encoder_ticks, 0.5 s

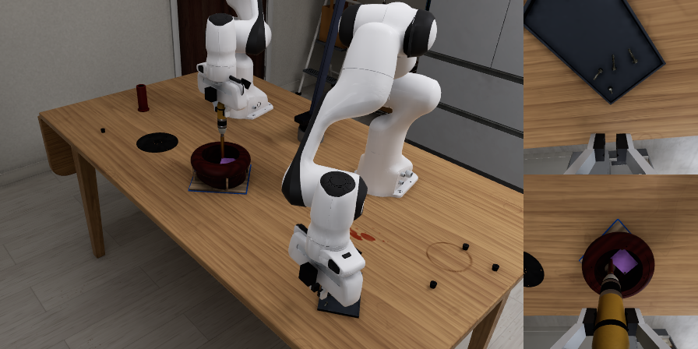R joints 23 -2 22 138 1 44 44, 407 -17 228, 1 0 -100, 0 100 0, 30. L joints -20 32 -4 118 8 28 -36, 609 602 70, 6 0 -100, 11 99 0, 12. Camera 1236 1090 859, -57 -63 -53, -75 66 3
2308,2026,2296,3613,2062,2551,2545,30,1823,2407,2004,3388,2136,2369,1637,12

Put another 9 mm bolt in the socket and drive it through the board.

2308,2035,2297,3615,2055,2541,2551,0,1823,2407,2004,3388,2136,2369,1637,12
